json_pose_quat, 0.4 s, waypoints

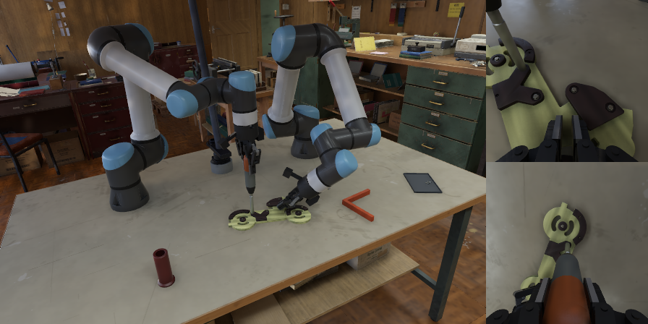R 403 -45 964, 0 1 -100, -100 -4 0, 35. L 433 66 794, -56 -46 -69, -64 76 0, 10. Camera 1285 -443 1445, -83 35 -44, 42 90 -7
{"right": {"position": [0.403, -0.045, 0.964], "rotation": [0.005, -0.721, 0.693, 0.003], "gripper": 0.035}, "left": {"position": [0.433, 0.066, 0.794], "rotation": [0.371, 0.316, -0.863, 0.134], "gripper": 0.010}}

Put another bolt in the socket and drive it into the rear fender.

{"right": {"position": [0.403, -0.045, 0.975], "rotation": [0.005, -0.718, 0.696, 0.003], "gripper": 0.001}, "left": {"position": [0.433, 0.066, 0.789], "rotation": [0.368, 0.317, -0.864, 0.132]}}
